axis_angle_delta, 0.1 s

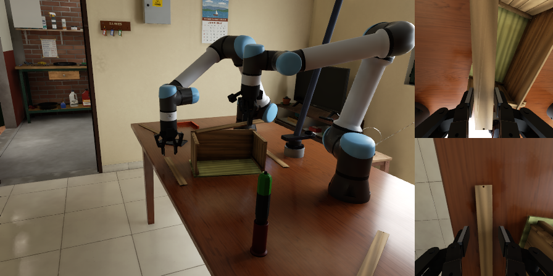R 637 -95 68, -1 -1 -100, -100 7 1, 46. L 356 117 251, -4 -12 -99, 9 -99 11, 30. Camera 963 1176 561, -36 -88 -31, -93 37 2

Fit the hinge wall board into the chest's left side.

right position: -0.1 0.5 -2.0; rotation: 0.35 -0.21 0.91 1.9; gripper: 4.6
left position: -1.4 -4.7 -0.6; rotation: -0.30 -0.11 -0.95 6.3; gripper: 2.1
